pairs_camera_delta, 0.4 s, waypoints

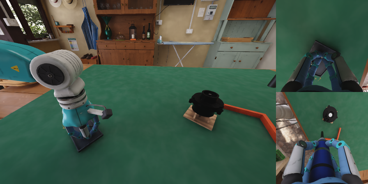R 306 -140 146, 0 85 52, 93 -19 30, 28, tips 0 -21 122, 21 0 122, 0 21 123, -21 0 122. L -161 134 317, 0 85 52, 51 45 -73, 5, tips 0 7 123, 8 0 124, 0 -11 123, -10 0 123. Base. Head 0 32. Camera 297, 0 -85 -53

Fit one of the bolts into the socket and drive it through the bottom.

R: position x=+1 y=-1 z=-2 grip=-15 thumb thumb_x=+1 thumb_y=+29 thumb_z=-19 index index_x=-42 index_y=+2 index_z=-37 middle middle_x=+2 middle_y=-44 middle_z=-40 ring ring_x=+40 ring_y=+3 ring_z=-32 | L: position x=-4 y=+1 z=-2 rotation rx=-0.2 ry=-28.4 rz=-17.2 grip=-5 thumb thumb_x=+0 thumb_y=-4 thumb_z=-2 index index_x=-7 index_y=-1 index_z=-3 middle middle_x=-1 middle_y=+8 middle_z=-4 ring ring_x=+8 ring_y=-1 ring_z=-4 | base forward=+0 left=+0 turn_left=+0.0 | head pan=-0.2 tilt=+0.2
